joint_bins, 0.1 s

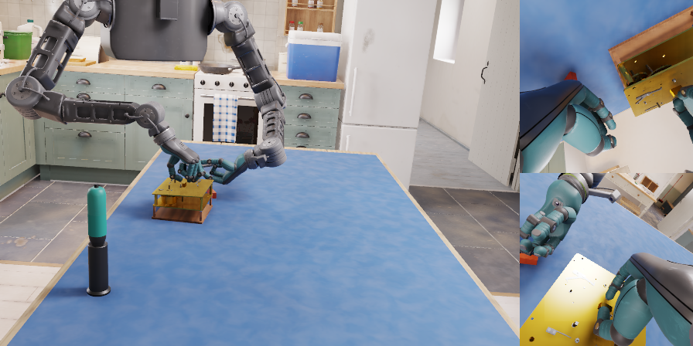R joints 20 36 -58 112 33 -56 8, 395 -38 90, -5 0 -100, 62 79 -3, 6, tips 19 31 108, 18 59 107, 6 45 63, -10 43 56. L joints 7 31 -36 87 98 -86 83, 305 57 111, -43 -87 25, 21 17 96, 7, tips 15 -36 124, 24 -57 125, 6 -58 125, -10 -40 66. Torso joints 608. Base. Camera 1781 -575 567, -84 47 -28, 48 88 6

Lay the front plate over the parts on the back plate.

129 129 129 131 129 125 129 15 128 128 128 128 128 128 128 128 128 128 127 129 128 128 128 128 128 128 128 17 128 128 128 128 128 128 128 128 128 128 128 128 128 128 128 128
